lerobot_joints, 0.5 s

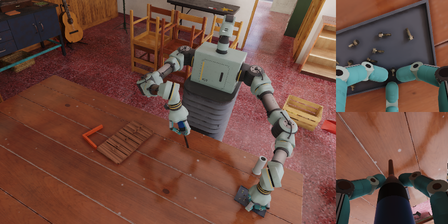R joints 79 13 -57 82 -139 130 75, 524 8 225, -10 33 -94, -56 76 33, 23, tips 0 -19 145, 17 9 146, -18 9 146. L joints 73 42 -80 50 -128 97 73, 600 431 8, 0 0 -100, -8 100 0, 14, tips 0 15 133, 13 -8 132, -13 -7 133. Torso joints 310. Base. Camera 1289 244 997, -71 -30 -64, -45 89 8
{"right_j1.pos": 79.5, "right_j2.pos": 13.4, "right_j3.pos": -56.7, "right_j4.pos": 82.3, "right_j5.pos": -138.7, "right_j6.pos": 129.6, "right_j7.pos": 74.6, "right_grip.pos": 16, "right_thumb_x.pos": 0.0, "right_thumb_y.pos": -18.9, "right_thumb_z.pos": 145.5, "right_index_x.pos": 17.1, "right_index_y.pos": 9.4, "right_index_z.pos": 146.1, "right_middle_x.pos": -17.9, "right_middle_y.pos": 9.1, "right_middle_z.pos": 145.7, "left_j1.pos": 73.4, "left_j2.pos": 42.1, "left_j3.pos": -80.4, "left_j4.pos": 50.5, "left_j5.pos": -127.7, "left_j6.pos": 97.0, "left_j7.pos": 73.0, "left_grip.pos": 10, "left_thumb_x.pos": 0.0, "left_thumb_y.pos": 15.2, "left_thumb_z.pos": 132.7, "left_index_x.pos": 13.0, "left_index_y.pos": -7.5, "left_index_z.pos": 132.5, "left_middle_x.pos": -13.0, "left_middle_y.pos": -7.4, "left_middle_z.pos": 132.8, "t1.pos": 310.0, "forward.pos": 0.0, "left.pos": 0.0, "turn_left.pos": 0.0}

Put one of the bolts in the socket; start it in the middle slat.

{"right_j1.pos": 79.7, "right_j2.pos": 13.2, "right_j3.pos": -56.8, "right_j4.pos": 81.9, "right_j5.pos": -138.7, "right_j6.pos": 129.6, "right_j7.pos": 74.5, "right_grip.pos": 6, "right_thumb_x.pos": -2.0, "right_thumb_y.pos": 0.1, "right_thumb_z.pos": 135.8, "right_index_x.pos": -10.9, "right_index_y.pos": -5.6, "right_index_z.pos": 126.1, "right_middle_x.pos": 11.3, "right_middle_y.pos": -5.7, "right_middle_z.pos": 126.7, "left_j1.pos": 72.3, "left_j2.pos": 41.3, "left_j3.pos": -80.1, "left_j4.pos": 48.9, "left_j5.pos": -127.7, "left_j6.pos": 95.5, "left_j7.pos": 73.0, "left_grip.pos": 9, "left_thumb_x.pos": 0.0, "left_thumb_y.pos": 14.1, "left_thumb_z.pos": 132.5, "left_index_x.pos": 12.0, "left_index_y.pos": -7.5, "left_index_z.pos": 132.5, "left_middle_x.pos": -13.0, "left_middle_y.pos": -7.4, "left_middle_z.pos": 133.0, "t1.pos": 310.0, "forward.pos": 0.0, "left.pos": -0.1, "turn_left.pos": 0.0}
